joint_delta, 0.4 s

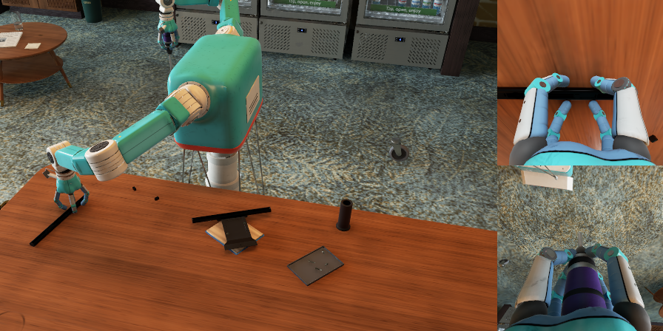R joints 68 96 -49 120 108 -96 82, 358 -394 262, -1 1 -100, 78 -63 -1, 22, tips 0 -15 122, 18 0 122, 0 21 122, -18 0 122. L joints 43 81 -59 104 -99 70 -21, 404 444 16, 0 0 -100, 59 -81 0, 46, tips 0 29 123, 30 0 124, 0 -30 123, -29 0 123. Torso joints 398. Base. Camera -505 1610 1156, 19 -79 -58, -97 -25 1

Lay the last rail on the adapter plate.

R501499501499501498501485t500522487i462503466m501459461r537503469 L497497498494498497497501i499500500m500500500r500500500 B500500500
